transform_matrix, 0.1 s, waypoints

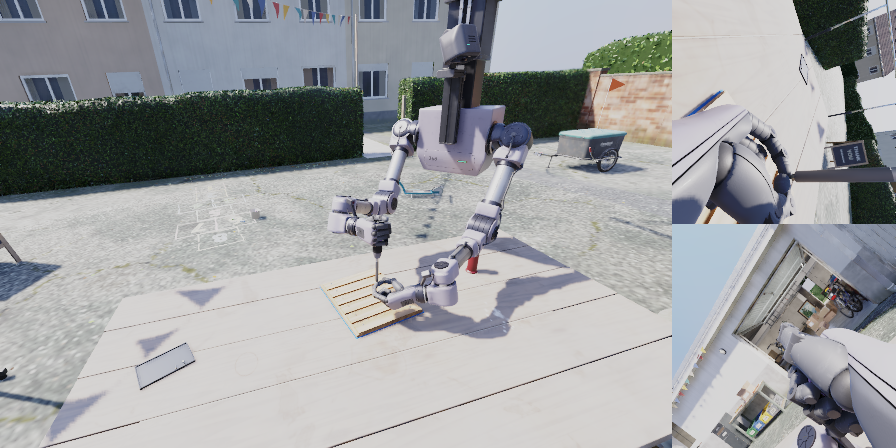R 556 51 337, -60 80 6, 80 59 9, 0, tips 55 100 78, 21 35 63, 5 32 58, -11 29 54, -26 35 66. L 596 -5 122, -14 -98 10, -86 17 48, 0, tips 15 -41 108, 21 -52 109, 5 -44 67, -12 -42 60, -27 -39 53. Base. Camera 1316 475 734, -68 -61 -41, -65 76 -5
right matrix: -0.038 0.803 -0.595 0.556 -0.099 0.590 0.801 0.051 0.994 0.089 0.057 0.337; gripper: 0.000; thumb: 0.055 0.100 0.078; index: 0.021 0.035 0.063; middle: 0.005 0.032 0.058; ring: -0.011 0.029 0.054; little: -0.026 0.035 0.066
left matrix: 0.488 -0.861 -0.142 0.596 0.019 0.173 -0.985 -0.005 0.872 0.478 0.101 0.122; gripper: 0.000; thumb: 0.015 -0.041 0.108; index: 0.021 -0.052 0.109; middle: 0.005 -0.044 0.067; ring: -0.012 -0.042 0.060; little: -0.027 -0.039 0.053
base: 0.000 0.000 0.000

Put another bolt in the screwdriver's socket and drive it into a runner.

right matrix: -0.041 0.804 -0.593 0.556 -0.098 0.588 0.803 0.051 0.994 0.091 0.054 0.338; index: 0.021 0.037 0.061; middle: 0.005 0.036 0.056; ring: -0.011 0.031 0.051; little: -0.027 0.036 0.063
left matrix: 0.480 -0.864 -0.150 0.596 0.017 0.180 -0.983 -0.005 0.877 0.470 0.101 0.124; thumb: 0.017 -0.044 0.106; index: 0.021 -0.049 0.107
